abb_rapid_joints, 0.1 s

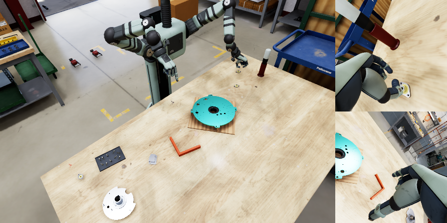R joints 170 53 43 105 73 -21 -45, 458 -327 341, 0 -1 -100, 100 0 0, 61, tips 13 -11 103, 13 89 104, 5 37 62, -9 34 56. L joints 134 32 19 120 56 19 32, 463 356 51, 1 1 -100, -64 -77 -1, 9, tips 14 -24 90, 15 -55 92, 5 -37 62, -9 -34 55. Torso joints 629. Base. Camera 1137 -876 983, -56 41 -72, 65 75 -7
T_ROB_R: MoveAbsJ [170.0,52.9,42.9,105.2,73.2,-20.7,-44.9], vmax, fine, tool0;
T_ROB_R: g_MoveTo 60.8;
T_ROB_R: Set_thumb [12.7,-10.6,103.2];
T_ROB_R: Set_index [12.9,88.8,103.9];
T_ROB_R: Set_middle [4.7,36.8,62.1];
T_ROB_R: Set_ring [-8.5,33.7,55.5];
T_ROB_L: MoveAbsJ [134.2,32.4,18.9,120.1,55.9,19.0,31.8], vmax, fine, tool0;
T_ROB_L: g_MoveTo 8.7;
T_ROB_L: Set_thumb [14.5,-24.4,90.3];
T_ROB_L: Set_index [14.7,-54.8,91.8];
T_ROB_L: Set_middle [5.1,-36.6,62.1];
T_ROB_L: Set_ring [-8.7,-33.7,55.4];
Set_torso [629.5];
Set_base [0.0,0.0,0.0];

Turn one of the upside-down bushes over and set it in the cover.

T_ROB_R: g_MoveTo 60.9;
T_ROB_R: Set_thumb [12.5,-10.2,103.3];
T_ROB_R: Set_index [13.5,89.0,104.3];
T_ROB_R: Set_middle [4.7,36.5,62.8];
T_ROB_R: Set_ring [-8.6,33.3,55.4];
T_ROB_L: MoveAbsJ [132.2,32.8,18.1,119.7,55.3,20.5,32.7], vmax, fine, tool0;
T_ROB_L: Set_thumb [14.5,-24.3,90.4];
T_ROB_L: Set_index [14.7,-54.6,92.0];
T_ROB_L: Set_middle [5.0,-36.6,61.9];
T_ROB_L: Set_ring [-8.7,-33.7,55.5];
